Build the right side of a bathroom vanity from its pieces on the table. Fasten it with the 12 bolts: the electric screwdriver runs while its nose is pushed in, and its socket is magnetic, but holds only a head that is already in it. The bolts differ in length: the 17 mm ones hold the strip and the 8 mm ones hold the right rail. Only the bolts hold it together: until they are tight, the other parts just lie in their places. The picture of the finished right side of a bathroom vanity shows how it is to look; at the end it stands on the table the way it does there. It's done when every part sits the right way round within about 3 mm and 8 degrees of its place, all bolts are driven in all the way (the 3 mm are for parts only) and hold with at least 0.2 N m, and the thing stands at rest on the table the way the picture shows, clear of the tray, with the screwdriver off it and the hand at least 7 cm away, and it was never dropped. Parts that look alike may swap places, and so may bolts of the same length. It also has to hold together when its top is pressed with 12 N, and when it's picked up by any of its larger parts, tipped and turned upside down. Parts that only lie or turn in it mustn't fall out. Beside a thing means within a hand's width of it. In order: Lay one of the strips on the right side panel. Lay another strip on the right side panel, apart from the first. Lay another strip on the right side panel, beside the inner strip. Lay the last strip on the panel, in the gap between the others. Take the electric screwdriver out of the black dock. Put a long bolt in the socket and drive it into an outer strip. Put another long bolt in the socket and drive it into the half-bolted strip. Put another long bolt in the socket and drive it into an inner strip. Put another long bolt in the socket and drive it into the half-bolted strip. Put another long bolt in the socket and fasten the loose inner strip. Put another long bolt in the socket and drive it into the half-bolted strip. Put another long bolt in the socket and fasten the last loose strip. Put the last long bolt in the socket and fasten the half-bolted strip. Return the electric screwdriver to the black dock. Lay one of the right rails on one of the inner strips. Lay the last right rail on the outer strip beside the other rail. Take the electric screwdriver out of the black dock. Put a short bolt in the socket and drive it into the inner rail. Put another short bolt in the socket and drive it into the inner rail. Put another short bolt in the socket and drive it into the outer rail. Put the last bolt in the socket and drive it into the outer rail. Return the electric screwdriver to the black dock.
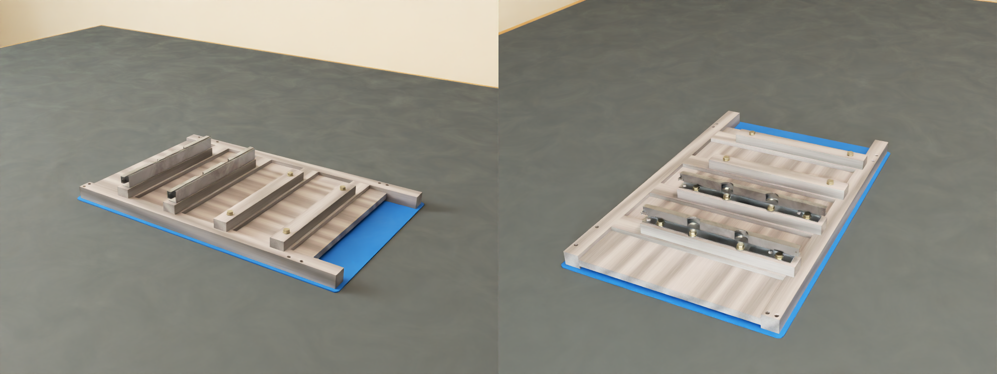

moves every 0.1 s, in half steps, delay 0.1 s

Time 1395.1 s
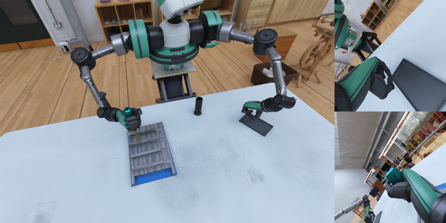C543 R469611371598491516514481403000t536564602i520536571m505535571r491529568l480528567e382588452 L599657402484598492535498406000t517460606i519447608m506456570r490459562l478460556e614578456

R516468518494494497500 L466492498467504515500
R530476533490490493500 L465492497467502515500
R541486547485488489500 L465494500467502515500
R547496555483486486500 L463496501467502515500
R552500556481484485500l498511480 L465496500467504515500
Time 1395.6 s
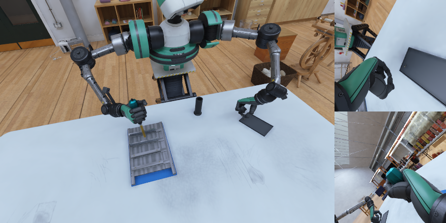C543 R476605378596487524520473406000t536564602i520536571m505535571r491529568l480528567e381587452 L589655401471589464534475409000t517460606i519447608m506456570r490459562l478460556e622576469

R550500555480484487500 L463496499465504517500
R549500556481486488500 L465494497465502517500
R546500556481486488500t498510494 L465496497467502515500
R546500556483484486500 L465496497467502515500
R547500555483484486500 L463496496467504515500
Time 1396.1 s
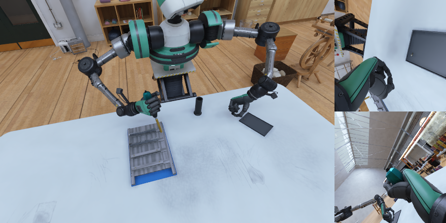C543 R488605393590479539527454415000t536564603i520536571m505535571r491529568l479528567e385601452 L579653399459569441537453420000t517460606i519447608m506456570r490459562l478460556e627578481

R550498555480484487500l499511480 L463496496467504515500
R553498555480486487500 L465496497464502515500
R554496556481486488500i502507481 L465496497464502515500
R553496557481484488500 L465498497467504515500
R549496556480484487500 L465498497467504515500
